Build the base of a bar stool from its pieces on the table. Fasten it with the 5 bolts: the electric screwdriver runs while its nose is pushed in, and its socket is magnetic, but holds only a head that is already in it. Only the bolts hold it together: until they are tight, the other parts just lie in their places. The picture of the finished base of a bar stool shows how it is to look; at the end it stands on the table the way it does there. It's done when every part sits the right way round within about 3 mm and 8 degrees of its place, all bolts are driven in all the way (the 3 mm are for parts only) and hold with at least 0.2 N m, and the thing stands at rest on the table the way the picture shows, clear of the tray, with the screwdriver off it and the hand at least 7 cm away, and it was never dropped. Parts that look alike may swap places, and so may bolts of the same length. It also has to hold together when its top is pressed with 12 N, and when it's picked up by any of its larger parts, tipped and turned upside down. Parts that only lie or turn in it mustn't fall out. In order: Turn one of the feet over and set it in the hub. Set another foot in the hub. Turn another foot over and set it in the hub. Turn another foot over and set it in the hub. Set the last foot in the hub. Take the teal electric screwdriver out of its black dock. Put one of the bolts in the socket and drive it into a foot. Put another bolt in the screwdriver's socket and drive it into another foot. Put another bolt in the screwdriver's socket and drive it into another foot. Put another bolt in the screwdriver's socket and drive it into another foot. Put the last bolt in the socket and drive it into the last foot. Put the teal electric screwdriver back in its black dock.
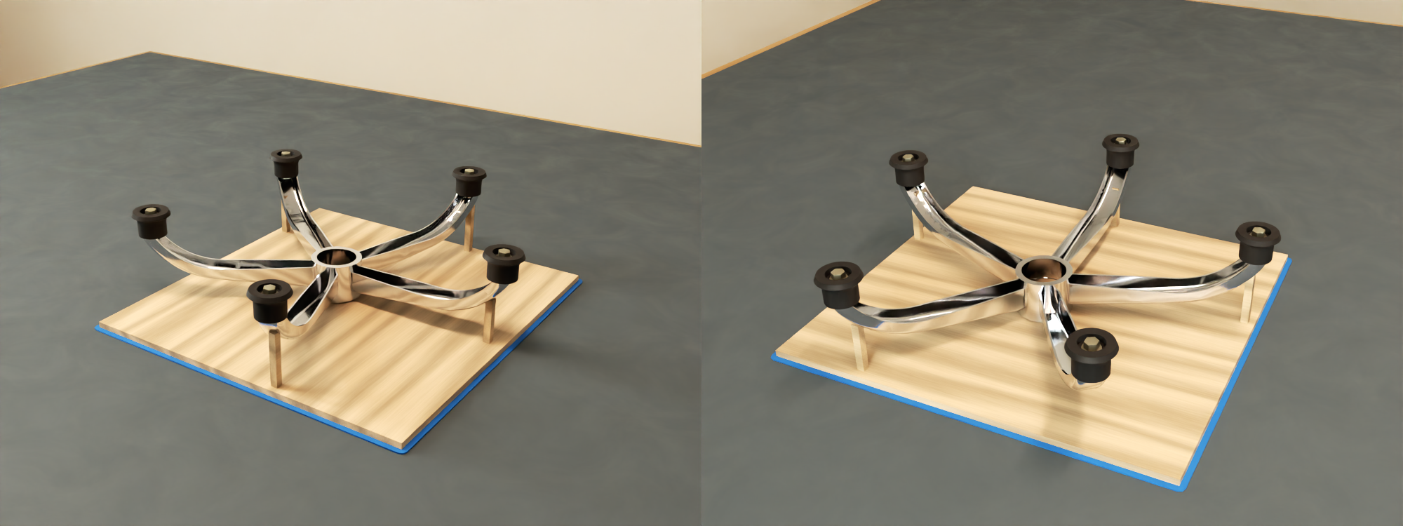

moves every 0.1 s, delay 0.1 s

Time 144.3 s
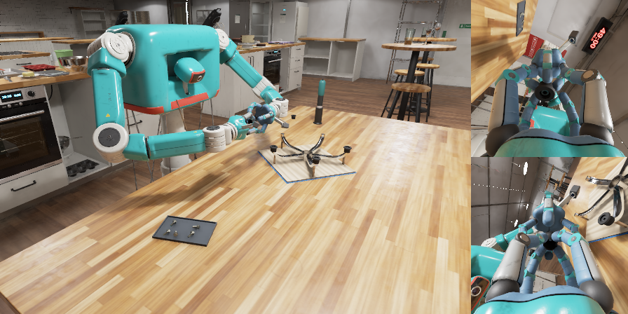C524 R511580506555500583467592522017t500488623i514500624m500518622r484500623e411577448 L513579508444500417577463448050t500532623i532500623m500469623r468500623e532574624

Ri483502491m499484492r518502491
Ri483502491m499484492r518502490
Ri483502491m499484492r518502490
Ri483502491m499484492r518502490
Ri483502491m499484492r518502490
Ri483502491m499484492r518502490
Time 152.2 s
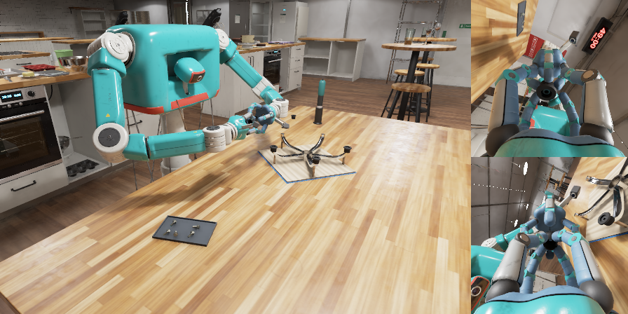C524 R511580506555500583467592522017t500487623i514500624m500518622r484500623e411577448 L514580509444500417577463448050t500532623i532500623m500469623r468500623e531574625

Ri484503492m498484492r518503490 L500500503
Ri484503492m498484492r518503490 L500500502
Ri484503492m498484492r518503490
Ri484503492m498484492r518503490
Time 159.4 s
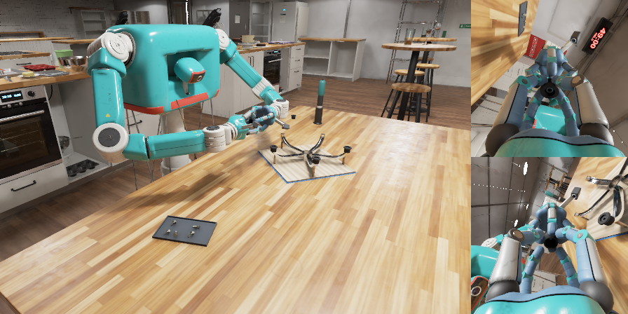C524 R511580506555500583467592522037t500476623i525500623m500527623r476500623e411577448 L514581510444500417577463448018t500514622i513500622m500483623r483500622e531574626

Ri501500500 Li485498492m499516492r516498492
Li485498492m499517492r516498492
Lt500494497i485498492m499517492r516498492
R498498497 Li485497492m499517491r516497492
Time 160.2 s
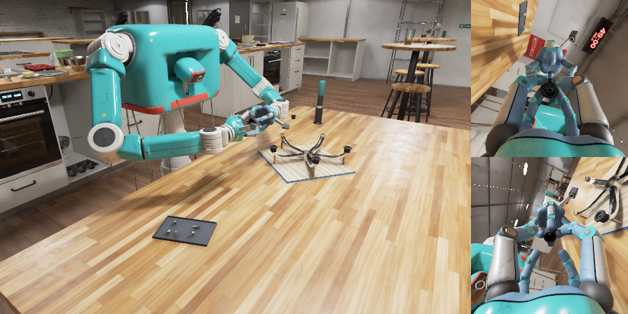C524 R508580502555500583467592522050t500468623i532500623m500531623r468500623e408577447 L514581511444500417577463448018t500514622i513500622m500483623r483500622e531574626

R471501472499500503500t500512500i488500500m500489500r512500500 L509500525502500498500i485497492m499516491r516497491
R471503473497502509500t500511500i488500500m500488500r512500500 L510501535505501495500i485497492m499516492r516497492
R472504475494503516500i495500500m500495500r506500500 L509502541509503491500i485497492m499516492r516497492
R472505477491505522500t500501500i497500500m500497500 L508503543514505485500i485497492m499516492r516497492
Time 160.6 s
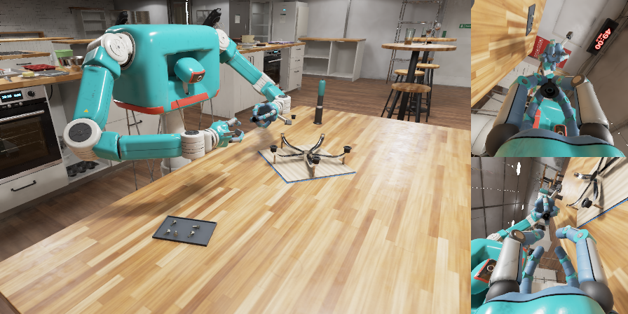C524 R496582490557509582458589519027t500481623i521500623m500521623r479500623e396572442 L518582523444508418574461445018t500514622i513500622m500483622r483500622e532570635

R472506477489508527500t500505498i494500498m500494498r506500498 L507503542518506481500i485497492m499516492r516497492
R473508476487511529500t500501500i497500500m500498500r502500500 L508504539521506479500i485497492m498516492r516497492
R474509474486512528500 L511506534523507477500i485497492m498516491r516497491
R475511469486515527500 L515507529524507476500i485497492m498516491r516497491
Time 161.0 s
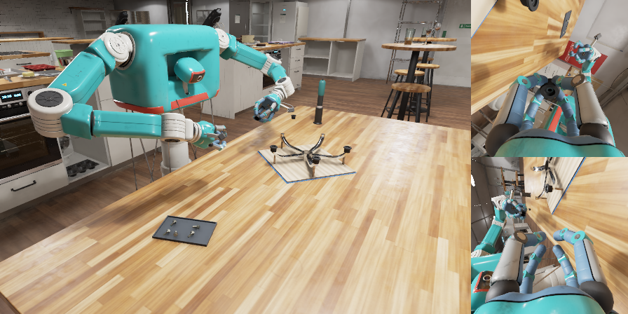C524 R484587479556546569428568513020t500484623i517500623m500517623r483500623e386550428 L522586541445547431557460428018t500514622i513500622m500483622r483500622e541549648

R476512464486517526500t500499500 L518507525524507476500t500494498i485497492m498517491r516497492
R477512461487519526500 L520507521524507476500i486497492m498516492r516497492
R479513458487521526500 L522508517524507476500i486497492m498516491r516497492
R482514455487523525500 L523509512523507476500i486497492m498517491r516497492
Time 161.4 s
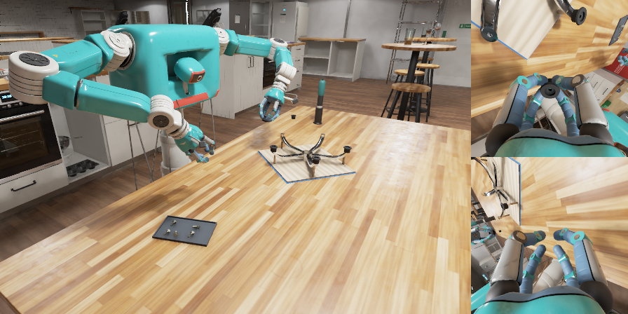C524 R474594462546578542411539524022t500482623i518500623m500518623r482500623e384528423 L531591553464584460536473411017t500514622i513500622m500484622r483500622e548530646

R485514455487524524500 L523511509523507477500i486497492m498517491r516497492
R488513456489524523500 L521513506520506480500i486497492m498516492r516497492
R492512456490524522500 L517514504516505483500i486497493m498516492r516497492
R496510462492523520500 L511513503511503488500i486497492m498516491r516497492
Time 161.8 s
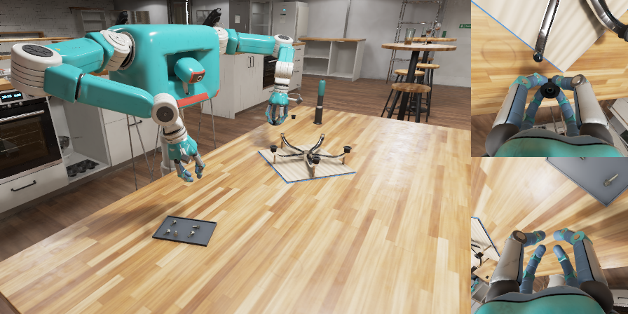C524 R467601441524596513415514551022t500482623i517500623m500518623r482500623e387523422 L541597557492599492521494403017t500514622i513500622m500484622r483500622e552526633

R499509469493520518500 L506509502506502494500i486497492m498517491r516497492
R500506478495515513500 L502505501502501498500i486497492m498517491r516497492
R499503488497510508500 Li486497493m498516492r516497492
R498501495498505504500 Li486497493m498516492r516497492
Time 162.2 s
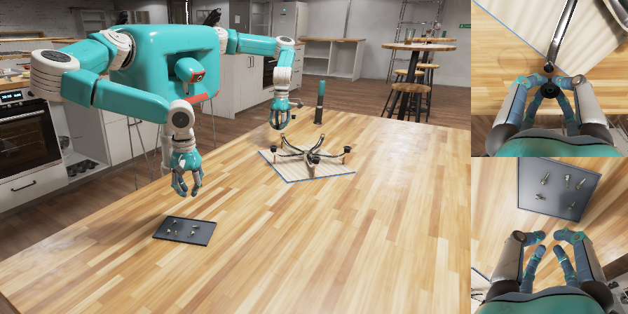C524 R466605428502600501430501572022t500482623i517500623m500518623r482500623e397526421 L544601558500600500519500402017t500514622i513500622m500484622r483500622e553527627

Li486497493m498516492r516497492
Li486497492m498516492r516497492
R500498501500500500500 Li486497492m498516492r516497492
Li486497492m498516491r516497492
Li486497492m498516491r516497492
Li486497493m498516492r516497492
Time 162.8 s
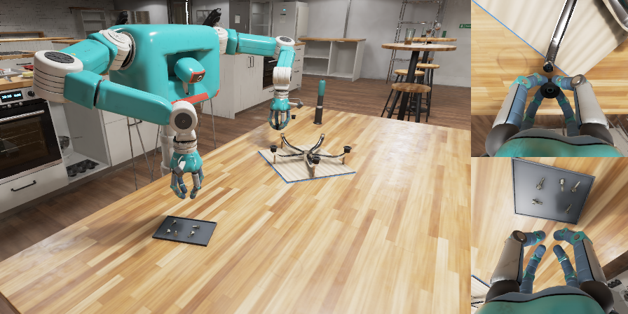C524 R466605427500600500432500573022t500482623i517500623m500518623r482500623e398527421 L544601558500600500519500402017t500514622i513500622m500484622r483500622e553527627

Li486497492m498516492r516497492
Li486497492m498515492r516497492
Li486497492m498516492r516497492
Li486497493m498516492r516497492
Li486497493m498516492r516497492
Li486497493m498516492r516497492
Li486496492m498516492r516497492
Li486496492m498516492r516497492
Li486496492m498516492r516497492
Li486496493m498516492r516496492
Li486496493m498516492r516496492
Li486496493m498516492r516496492
Li486496492m498516492r516496492
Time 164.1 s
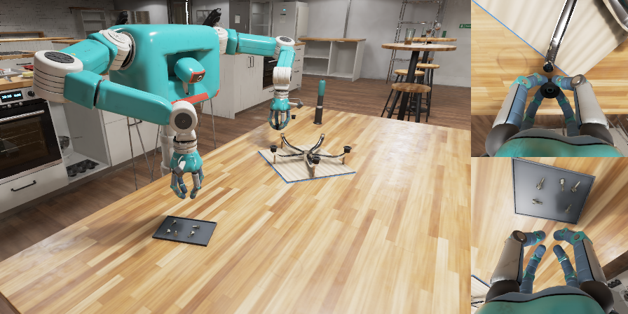C524 R466605427500600500432500573022t500482623i517500623m500518623r482500623e398527421 L544601558500600500519500402017t500514622i513500622m500484622r483500622e553527627

L500499501i486496492m498516492r516496492
L502500500i486496492m498516492r516496492
L503501499i486496493m498516492r516496492
L504501499i486496493m498516492r516496492
L504501499i486496493m498516492r516496492
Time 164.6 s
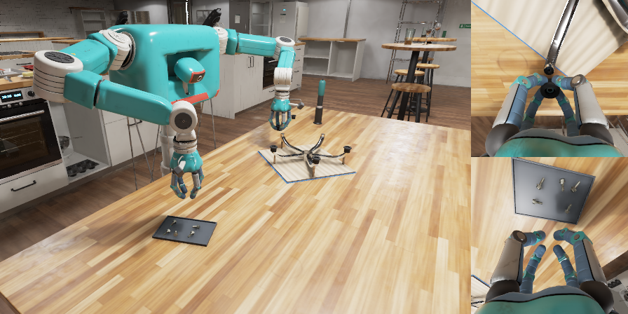C524 R466605427500600500432500573022t500482623i517500623m500518623r482500623e398527421 L545602557500600500519500402017t500514622i513500622m500484622r483500622e553528627

L504501498i486496492m498516492r516496492
L504501498i486496492m498516492r516496492
L503501498i486496492m498516492r516496492
L503501498i486496493m498516492r516496492
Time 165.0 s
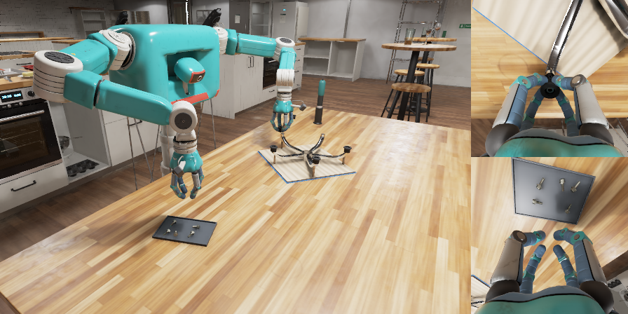C524 R466605427500600500432500573022t500482623i517500623m500518623r482500623e398527421 L547603556500600500519500402017t500514622i513500622m500484622r483500622e553528626

L503501498i486496493m498516492r516496492
L503502499i486496493m498516492r516496492
L503502499i486496492m498516492r516496492
L501503500i486496492m498516492r516496492
